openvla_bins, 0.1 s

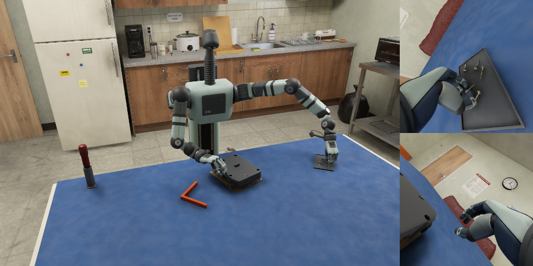R 101 183 1324, 52 85 -13, 49 -42 -77, 18, tips 13 24 105, 20 55 105, 5 54 106, -8 34 56. L 686 157 1567, 3 89 45, -3 -45 89, 3, tips 14 -29 91, 15 -51 92, 5 -36 62, -8 -34 56. Base. Camera 1615, -3 -90 -44

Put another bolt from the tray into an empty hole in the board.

128 128 128 128 128 128 58 128 128 128 128 128 128 128 128 128 128 128 128 128 128 129 128 128 128 0 128 126 127 128 130 127 128 128 126 128 128 128 128 128 128
